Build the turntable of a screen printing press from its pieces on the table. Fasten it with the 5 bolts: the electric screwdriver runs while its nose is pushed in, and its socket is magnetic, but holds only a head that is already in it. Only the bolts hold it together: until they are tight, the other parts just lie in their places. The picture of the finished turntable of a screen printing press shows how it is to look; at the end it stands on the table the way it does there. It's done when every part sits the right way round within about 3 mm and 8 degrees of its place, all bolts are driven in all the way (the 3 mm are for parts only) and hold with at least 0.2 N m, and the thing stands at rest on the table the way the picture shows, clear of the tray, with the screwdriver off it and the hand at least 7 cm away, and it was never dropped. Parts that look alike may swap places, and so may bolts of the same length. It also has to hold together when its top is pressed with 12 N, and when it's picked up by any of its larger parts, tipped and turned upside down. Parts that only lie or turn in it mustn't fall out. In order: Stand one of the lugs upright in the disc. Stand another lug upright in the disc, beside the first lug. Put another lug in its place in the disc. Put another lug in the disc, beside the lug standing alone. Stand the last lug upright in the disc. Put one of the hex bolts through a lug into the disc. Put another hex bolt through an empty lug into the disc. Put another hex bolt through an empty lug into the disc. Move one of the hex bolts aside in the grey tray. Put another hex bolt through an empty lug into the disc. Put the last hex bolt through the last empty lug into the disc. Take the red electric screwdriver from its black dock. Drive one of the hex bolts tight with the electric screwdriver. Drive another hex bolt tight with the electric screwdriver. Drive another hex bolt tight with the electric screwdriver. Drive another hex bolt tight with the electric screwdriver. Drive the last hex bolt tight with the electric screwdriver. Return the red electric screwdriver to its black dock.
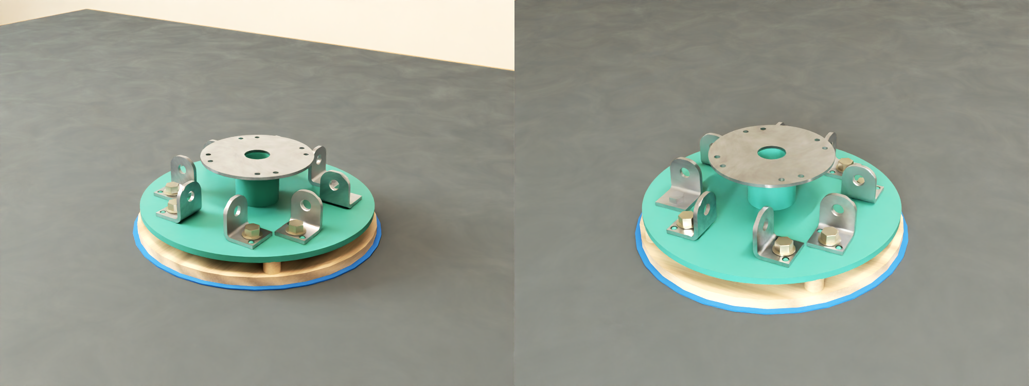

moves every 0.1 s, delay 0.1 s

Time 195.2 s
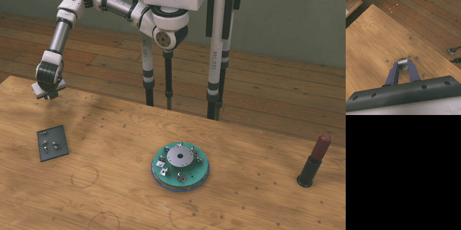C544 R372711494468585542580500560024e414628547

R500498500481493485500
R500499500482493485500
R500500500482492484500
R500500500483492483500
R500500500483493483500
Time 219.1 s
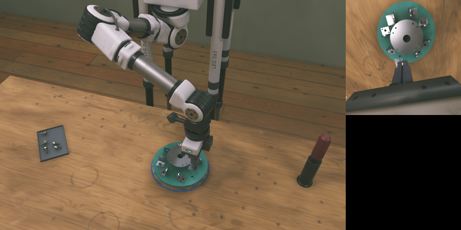C544 R513699399500600500541500591002e445611451

R501518501e509495496
R501519500e509496495
R501517500500501500500
R500512499e505500497
hold
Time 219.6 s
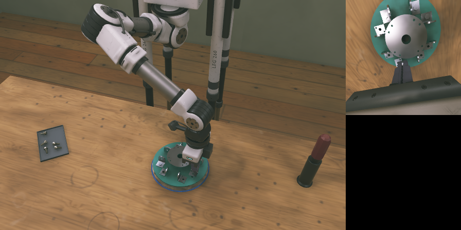C544 R514708400500600500542500591002e449609449

R500501500
hold
R500500500
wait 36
R500501500
R499503500
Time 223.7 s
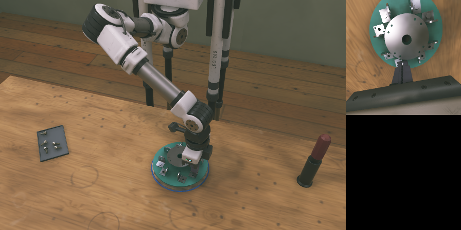C544 R513709400500600500542500591002e449609448

R499505500499500499500
R499505500
R499504500
R499503500e503498499
hold
